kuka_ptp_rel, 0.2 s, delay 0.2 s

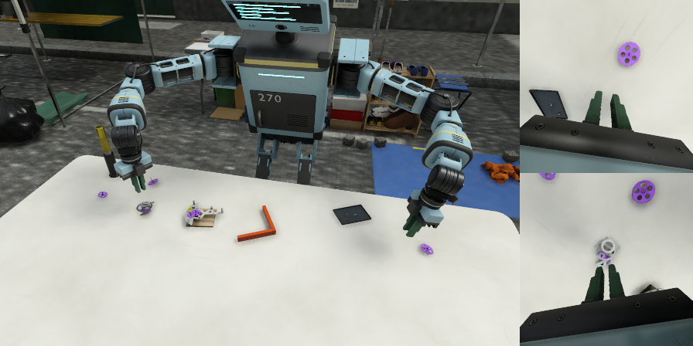R joints 112 58 -104 82 -89 75 -37, 540 -428 102, 0 0 -100, -87 49 0, 10. L joints 93 66 -83 75 97 -73 -69, 511 483 71, 2 -21 -98, 96 26 -4, 17. Torso joints 432. Base. Camera 1318 199 818, -79 -19 -59, -23 97 -1

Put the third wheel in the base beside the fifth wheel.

R: GRIP(9.9)
L: PTP_REL {A1 -0.97, A2 -1.97, A3 1.42, A4 -8.92, A5 2.13, A6 -1.87, A7 -10.29}
